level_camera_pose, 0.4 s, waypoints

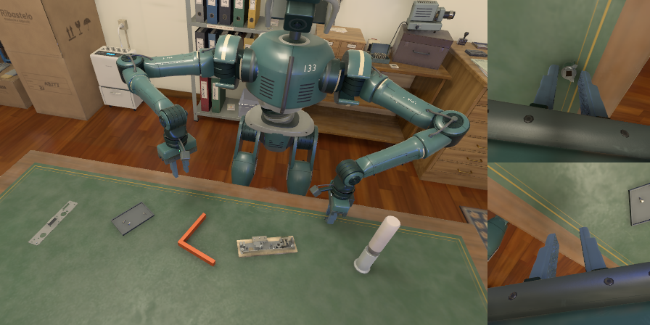R -170 665 666, 1 100 -1, -76 0 -65, 29. L 337 766 580, 0 100 0, 14 0 99, 27. Base. Camera 796, 4 68 73, 100 -6 0
R458666416501600499424500435029 L584691395500600500514500599027 B500500500

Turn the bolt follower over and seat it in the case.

L584694395501600501514499599027
